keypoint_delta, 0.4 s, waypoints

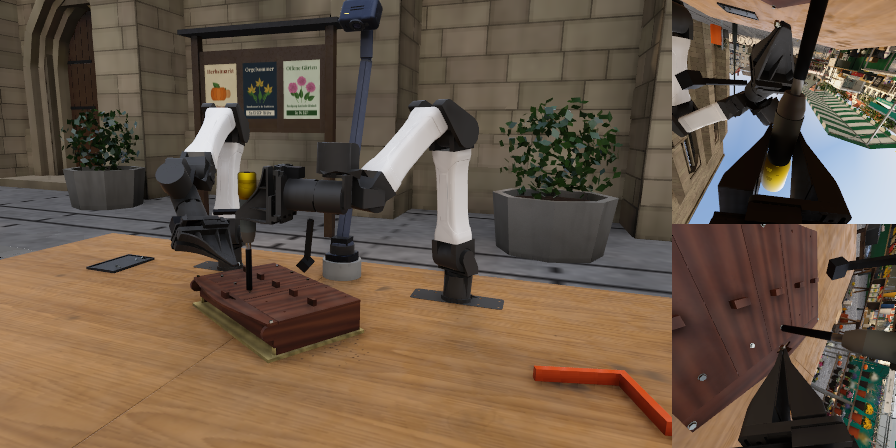R -201 254 917, 45 62 -65, 42 -78 -46, 2. L -166 154 879, -94 -1 33, -33 0 -94, 29. Camera 368, 0 19 98, 100 -1 0

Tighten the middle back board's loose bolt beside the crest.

R500500500502496498499503502 L500500499502501505499501496
